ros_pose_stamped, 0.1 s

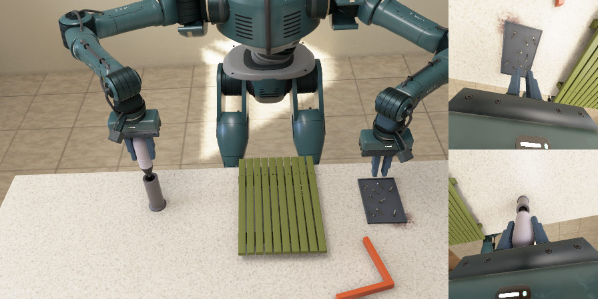R 479 -309 191, 0 0 -100, 3 -100 0, 34. L 467 263 103, -1 0 -100, 2 -100 0, 12. Base. Camera 1299 -4 986, -72 -9 -69, -5 100 -8
right_pose: {position: {x: 0.4794, y: -0.3089, z: 0.1915}, orientation: {x: -1.000, y: -0.015, z: -0.001, w: 0.002}}
right_gripper: {position: 0.0337}
left_pose: {position: {x: 0.4672, y: 0.2633, z: 0.1025}, orientation: {x: 1.000, y: 0.009, z: -0.003, w: 0.002}}
left_gripper: {position: 0.0122}
base: {forward: 0.0000, left: 0.0000, turn_left: 0.000}

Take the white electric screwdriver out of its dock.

right_pose: {position: {x: 0.4809, y: -0.3089, z: 0.2332}, orientation: {x: -1.000, y: -0.015, z: -0.001, w: 0.002}}
right_gripper: {position: 0.0004}
left_pose: {position: {x: 0.4863, y: 0.2553, z: 0.0738}, orientation: {x: 1.000, y: 0.005, z: -0.002, w: 0.002}}
